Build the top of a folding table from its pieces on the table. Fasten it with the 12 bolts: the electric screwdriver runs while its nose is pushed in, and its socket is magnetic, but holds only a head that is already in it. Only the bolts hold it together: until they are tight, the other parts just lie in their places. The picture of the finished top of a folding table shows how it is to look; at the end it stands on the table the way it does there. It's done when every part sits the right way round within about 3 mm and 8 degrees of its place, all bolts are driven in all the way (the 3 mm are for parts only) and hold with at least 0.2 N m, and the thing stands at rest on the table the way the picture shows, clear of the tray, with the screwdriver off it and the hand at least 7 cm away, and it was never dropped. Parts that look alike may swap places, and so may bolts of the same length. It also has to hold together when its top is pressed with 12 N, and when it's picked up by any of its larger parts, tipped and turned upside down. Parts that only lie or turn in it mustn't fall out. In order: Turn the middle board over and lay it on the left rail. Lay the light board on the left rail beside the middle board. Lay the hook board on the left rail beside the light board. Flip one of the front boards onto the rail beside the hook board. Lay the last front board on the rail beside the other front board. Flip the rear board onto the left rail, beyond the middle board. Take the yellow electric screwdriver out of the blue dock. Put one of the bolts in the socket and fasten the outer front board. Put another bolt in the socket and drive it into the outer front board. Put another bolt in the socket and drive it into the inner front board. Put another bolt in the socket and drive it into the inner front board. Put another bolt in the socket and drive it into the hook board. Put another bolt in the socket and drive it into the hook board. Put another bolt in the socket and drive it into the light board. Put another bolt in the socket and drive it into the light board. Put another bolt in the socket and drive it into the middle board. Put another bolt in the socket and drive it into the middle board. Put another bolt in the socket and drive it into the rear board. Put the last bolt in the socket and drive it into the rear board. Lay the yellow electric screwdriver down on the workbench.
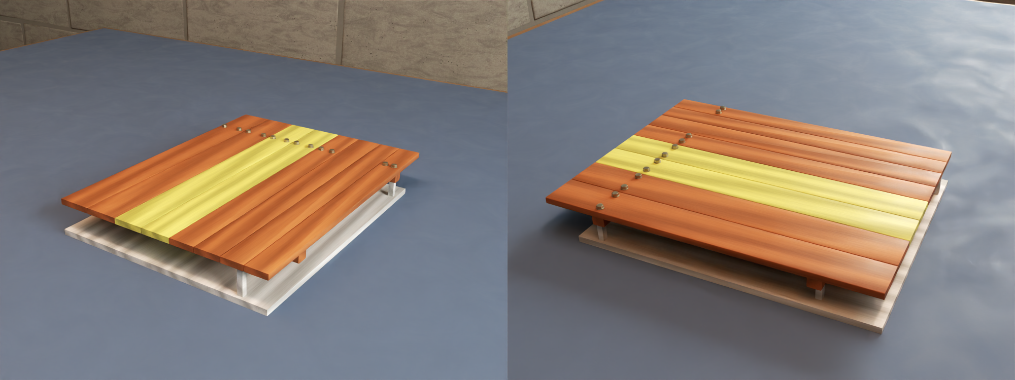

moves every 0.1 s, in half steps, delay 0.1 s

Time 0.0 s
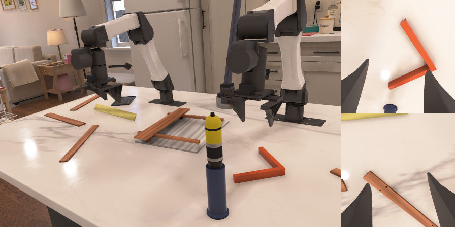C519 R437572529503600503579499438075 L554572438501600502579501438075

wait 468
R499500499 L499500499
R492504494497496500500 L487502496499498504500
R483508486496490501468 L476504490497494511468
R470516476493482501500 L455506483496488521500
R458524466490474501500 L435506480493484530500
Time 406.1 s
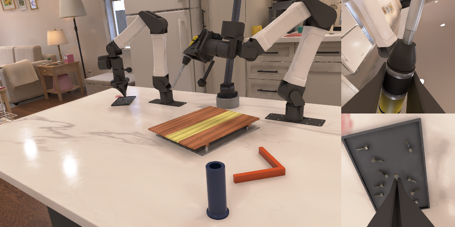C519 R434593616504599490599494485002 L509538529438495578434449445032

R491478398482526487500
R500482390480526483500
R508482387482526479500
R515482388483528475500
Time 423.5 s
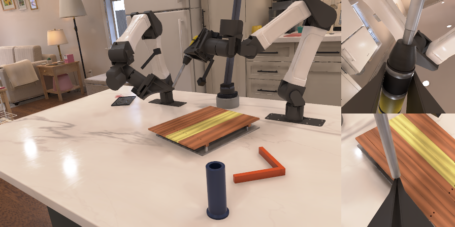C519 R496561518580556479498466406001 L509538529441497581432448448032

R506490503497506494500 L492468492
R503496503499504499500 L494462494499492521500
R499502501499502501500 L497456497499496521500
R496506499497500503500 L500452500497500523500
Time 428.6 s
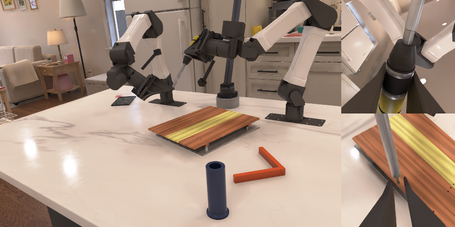C519 R495561518580555475495465407016 L510538529439494579434448446032

hold
hold
hold
hold
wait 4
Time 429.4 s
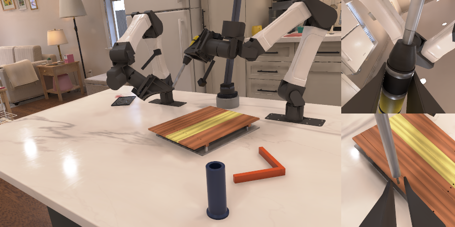C519 R495561518580555475495465407016 L510538529439494579434448446032

hold
hold
hold
hold
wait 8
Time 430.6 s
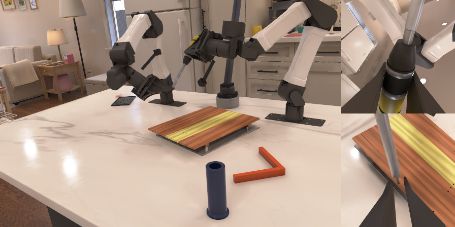C519 R495561518580555475495465407016 L510538529439494579434448446032

R493508499 L501452501
R492508500 L503450503
R489508500 L504450501497500520500
R486506497499500501500 L506450500
R484504496 L506454492499496516500
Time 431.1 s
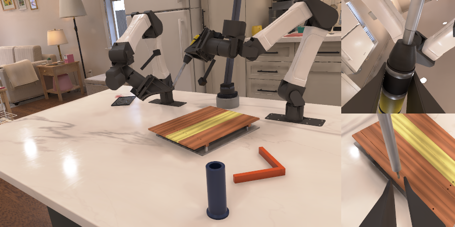C519 R494562519579556475495464407016 L510537529439494579435447446032

R486502497 L507456482500492511500
R489500497 L506460458504486507500
R490502496500498500495 L504468434507478501500
R496510490503496506500 L503478409510472496500
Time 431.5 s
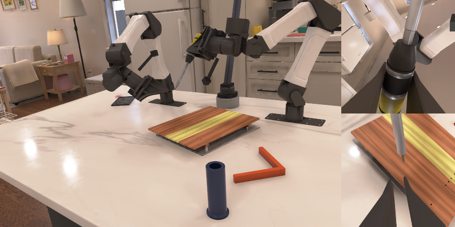C519 R492562518579556474495464407016 L511537524434495575435453440032

R503520480503494514496 L503484395513470493500
R510532467501490524500 L498486383516468493500
R520542452501486533500 L497486381516466493500
R528550435503486540500 L496486383514468494500
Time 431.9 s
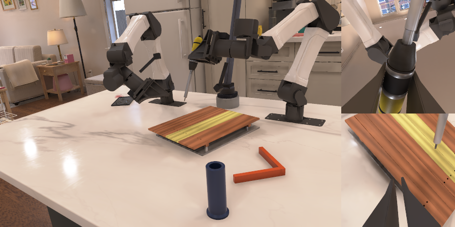C519 R493567513574564479504465406010 L511540503419498559444470422032

R535554422501486547500 L494486384514472494500
R541552414497490548500 L491480381513472496500
R547548408490492547503 L493476377513472499500
R552538405487496544500 L494474378511476500500
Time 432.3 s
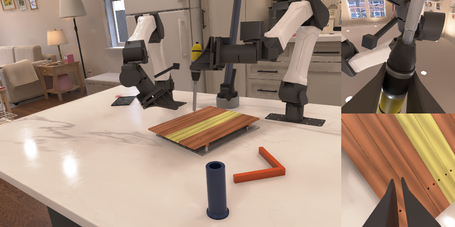C519 R500577498552584484522469408010 L511544480408502540460490409032

R555530405483500540497 L496478380510478501500
R555524411480502534500 L496482391507480504500
R549524422483502528500 L496490405503482506500
R541524436487502521500 L497492426500488506500
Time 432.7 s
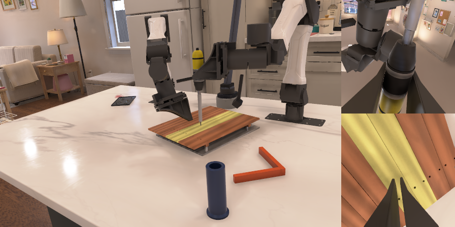C519 R510582480529592474531465412007 L510547458403504525475505403032

R531526452489504514500 L497494443497492506500
R521528473493502510500 L497490463494496508500
R510532490499502507500 L497486480
R500536503504502507500 L497478489
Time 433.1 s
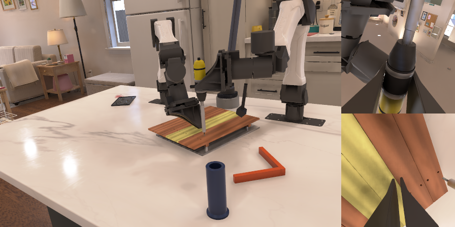C519 R516587472519593468534463413007 L511552449402506520481511402032

R494538514508500506500 L497476494
R492544520511500506500
R493554527514500508500
R492560531517500508500
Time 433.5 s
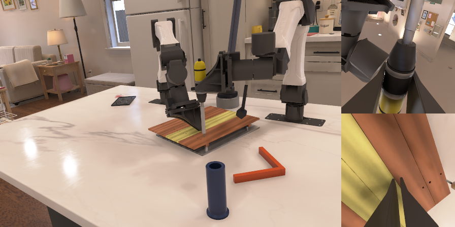C519 R516589472518593468534464413007 L511552449402505520481510402032

R487564533518500510500
hold
R487564533
hold
R489566534
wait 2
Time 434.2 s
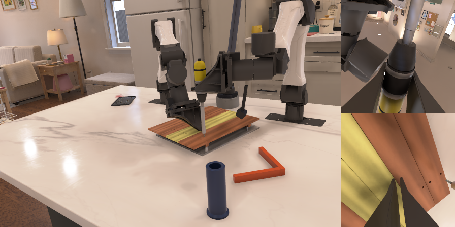C519 R516588472518593467534463414007 L511552449402505520481510402032

hold
hold
hold
hold
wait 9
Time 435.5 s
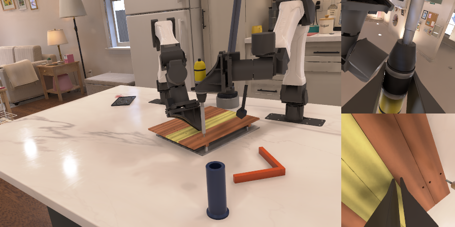C519 R516588472518593467534463413007 L511552449402505520481510402032

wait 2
L499476496
L499480496
L500484494489500508500
L503484494
L503484494
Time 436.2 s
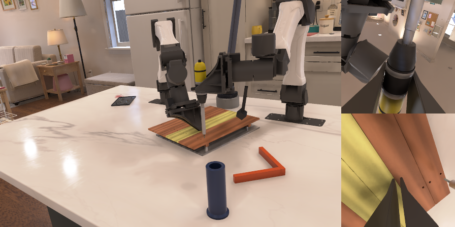C519 R516588472518593467534463413007 L511553449402505520481510402032

L500482494
L499480496
hold
L497474494
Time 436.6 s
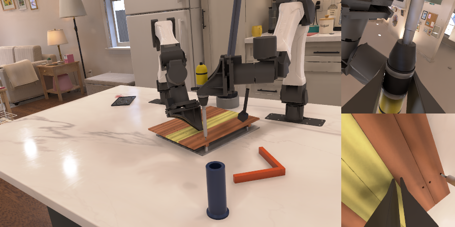C519 R516588472518593467534463413007 L512555449402505519481510402032

hold
hold
hold
hold
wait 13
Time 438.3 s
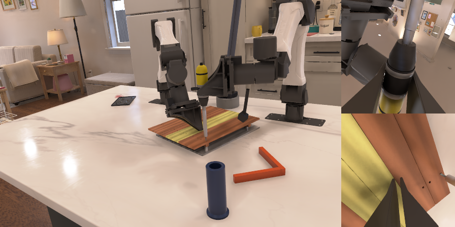C519 R516588472518593467534463414007 L512555449402505519481510402032

L496474493
L496476493
L497476492
L497476492
L499478493490500507500
L499488496494500506500
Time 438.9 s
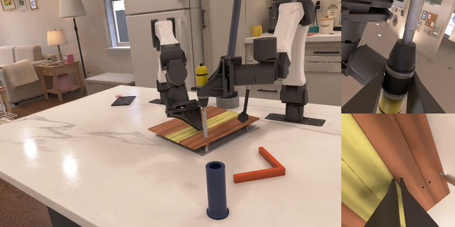C519 R516588472518593467534463414007 L512556449402505519481510402032

L500498497497500503500
L501500496499500501500
hold
L500492497
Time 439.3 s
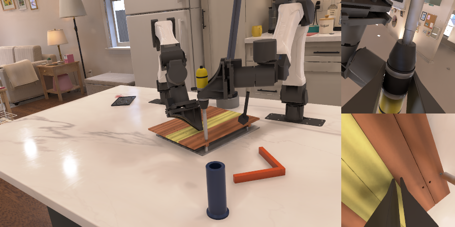C519 R516588472518593467534463414007 L512557449402506519482511402032

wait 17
L501490499
L501496499499500501500
L503504500501500499500
L504512501503500497500
L506522503506500494500
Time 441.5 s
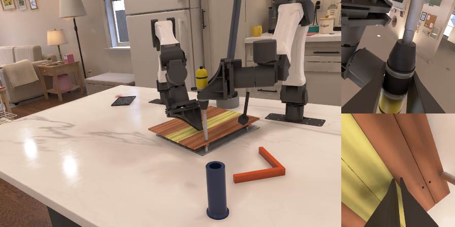C519 R516588472518593467534463414007 L512558448402506519482511402032

L508532503508500492500
L508542508513500490500
L511550508517498486500
L513560510520498483500
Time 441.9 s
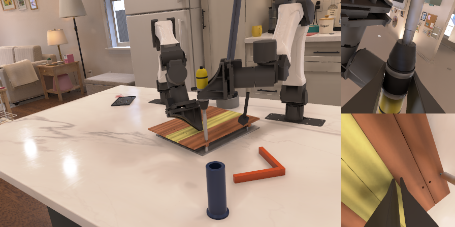C519 R516588472518593467534463414007 L512558449402506519481511402032

L514570514523498480500
L517578514524498479500
L518578513525498477500
L517578514
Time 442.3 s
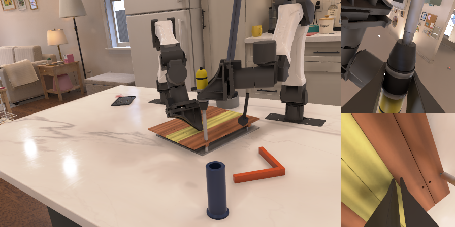C519 R516588472518593467534463414007 L512558449402506519482511402032

L517580514
L518580513
hold
hold
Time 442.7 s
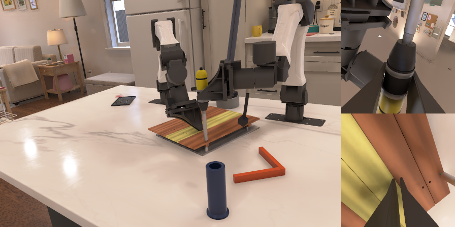C519 R516588472518593467534463414007 L512558449402506520481511402032

hold
L518580513
hold
hold
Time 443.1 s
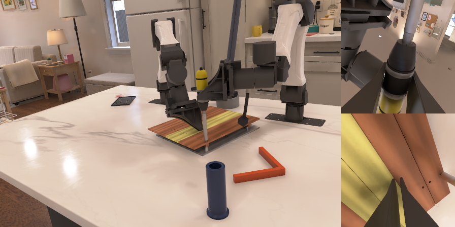C519 R516588472518593467534463414007 L512559449402506520481511402032

hold
L517580514
hold
hold
